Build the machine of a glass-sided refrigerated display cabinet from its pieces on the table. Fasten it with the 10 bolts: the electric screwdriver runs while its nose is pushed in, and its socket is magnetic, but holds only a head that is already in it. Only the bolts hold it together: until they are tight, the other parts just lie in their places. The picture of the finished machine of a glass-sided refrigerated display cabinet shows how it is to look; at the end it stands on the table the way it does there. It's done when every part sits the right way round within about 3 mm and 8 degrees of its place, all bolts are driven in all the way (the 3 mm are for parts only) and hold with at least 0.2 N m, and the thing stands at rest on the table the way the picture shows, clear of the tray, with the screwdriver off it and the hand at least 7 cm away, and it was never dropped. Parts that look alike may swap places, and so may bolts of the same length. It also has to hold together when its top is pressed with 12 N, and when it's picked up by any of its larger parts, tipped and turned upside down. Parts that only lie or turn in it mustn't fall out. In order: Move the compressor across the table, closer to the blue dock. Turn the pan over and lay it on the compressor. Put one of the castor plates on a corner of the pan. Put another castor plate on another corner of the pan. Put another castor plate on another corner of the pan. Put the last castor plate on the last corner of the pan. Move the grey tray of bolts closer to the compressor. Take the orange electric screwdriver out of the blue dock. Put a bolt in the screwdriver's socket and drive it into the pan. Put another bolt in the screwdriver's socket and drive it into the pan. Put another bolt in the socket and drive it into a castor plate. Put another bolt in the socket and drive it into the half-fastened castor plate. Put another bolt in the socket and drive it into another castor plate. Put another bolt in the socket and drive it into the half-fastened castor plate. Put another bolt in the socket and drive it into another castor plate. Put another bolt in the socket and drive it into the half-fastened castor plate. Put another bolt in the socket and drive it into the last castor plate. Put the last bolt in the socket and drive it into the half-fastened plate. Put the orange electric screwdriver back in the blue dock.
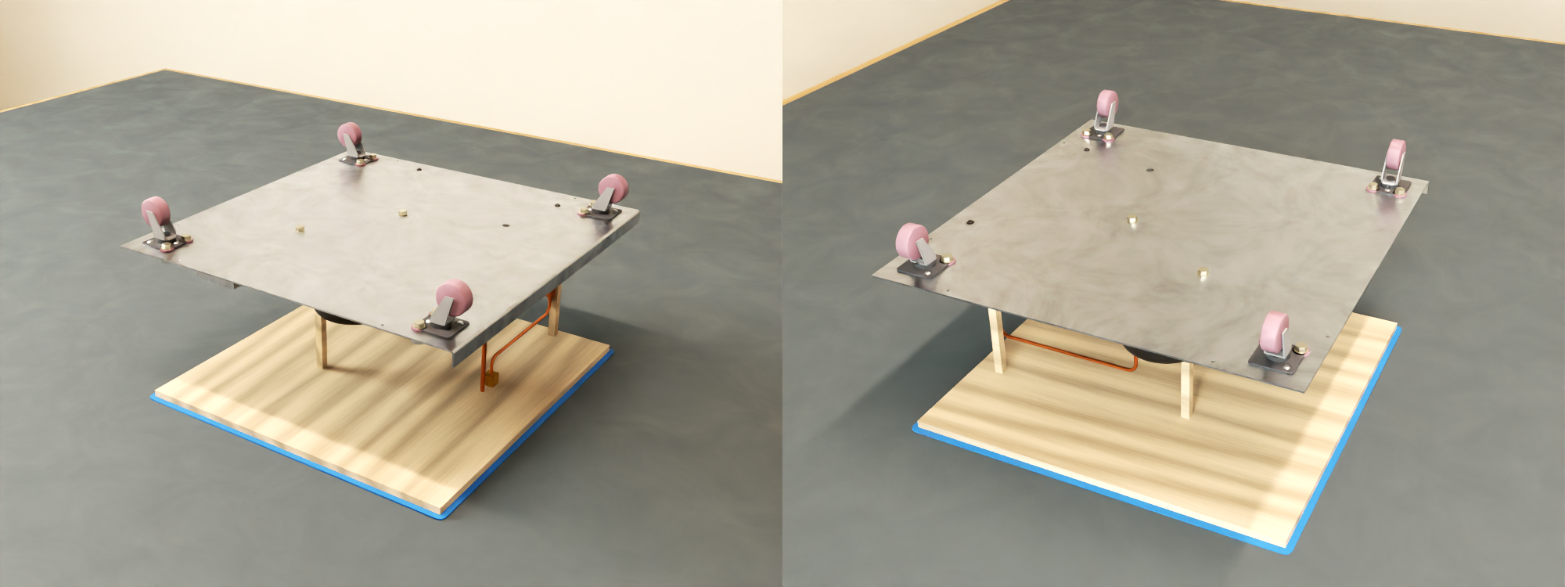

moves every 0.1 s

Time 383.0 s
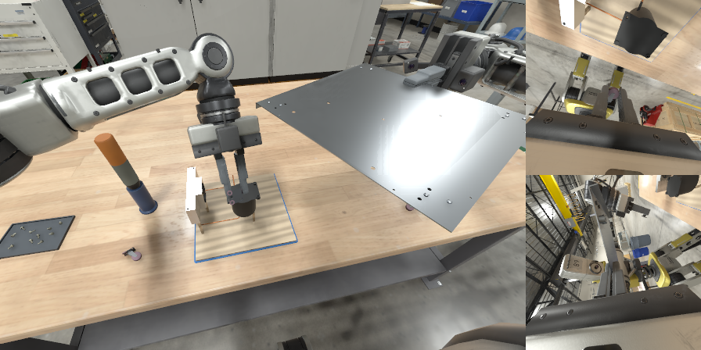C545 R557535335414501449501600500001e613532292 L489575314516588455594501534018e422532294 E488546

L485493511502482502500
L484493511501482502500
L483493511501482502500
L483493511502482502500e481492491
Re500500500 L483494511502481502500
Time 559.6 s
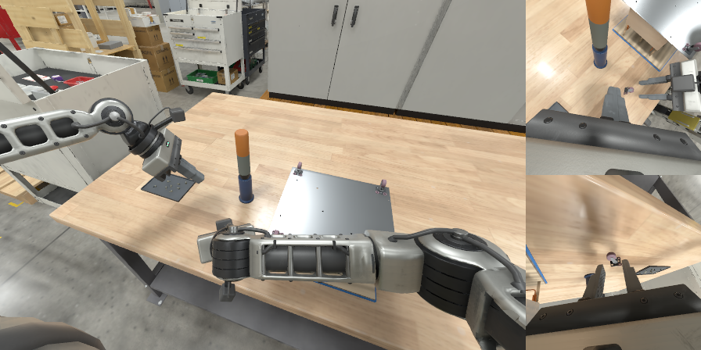C543 R474621324476574563405496469031e557570279 L461594345556582511519500402000e381543286 E519543

hold
R500500501
hold
R500500500
hold
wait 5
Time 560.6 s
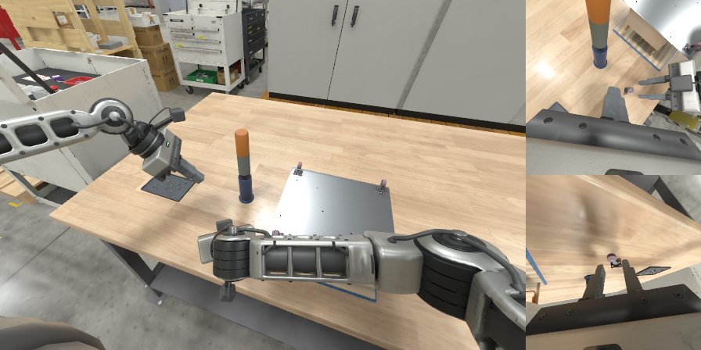C543 R474622324476574562405495469031e557570279 L461594345556582511519500402000e381543286 E519543

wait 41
R500502502
R500504506
R499505507
R498506508501501500500
R498506507
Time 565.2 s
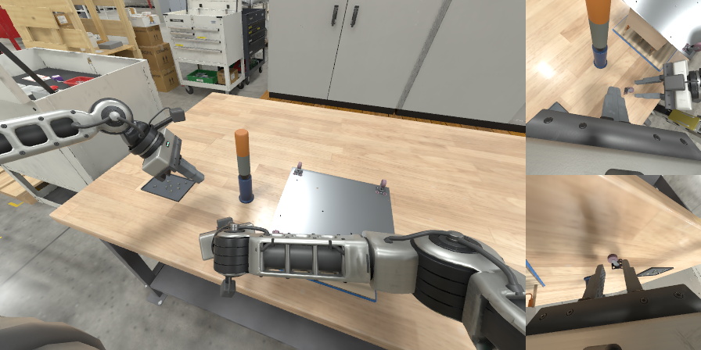C543 R473624327477574563405496470031e556571279 L461594345556582511519500402000e381543286 E519543

R498506506
R499506506
R499505505
R499504503
R499502501
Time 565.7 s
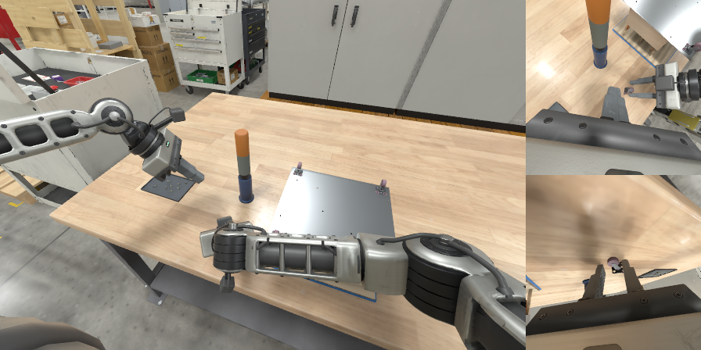C543 R473627330477574563405496470031e554572278 L461594345556582511519500402000e381543286 E519543

hold
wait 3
R500501500
R500502500
R500503500
R500503500
